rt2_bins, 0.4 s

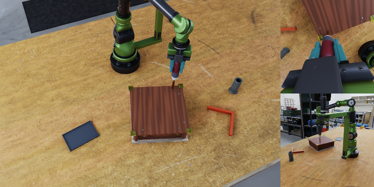R 332 117 243, 9 -6 -99, -53 -85 0, 33. Camera 943 -341 1097, -53 24 -81, 41 91 1

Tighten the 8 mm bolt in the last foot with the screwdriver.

0 128 128 124 128 128 128 193
